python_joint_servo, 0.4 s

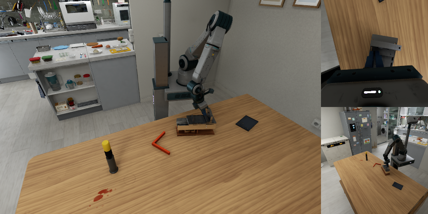R joints 66 36 -37 137 -111 -47 7, 100 -320 133, 40 6 -91, 17 -98 1, 6. Torso joints 571. Base. Camera -274 -1138 811, 9 80 -59, 99 -12 -2
arm.servo_j([1.144, 0.632, -0.643, 2.398, -1.933, -0.828, 0.130])
arm.gripper.move(0.006)
torso.move(0.571)
base.move(0.000, 0.000, 0.000)

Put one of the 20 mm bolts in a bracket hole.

arm.servo_j([1.147, 0.640, -0.638, 2.398, -1.923, -0.824, 0.122])
arm.gripper.move(0.000)
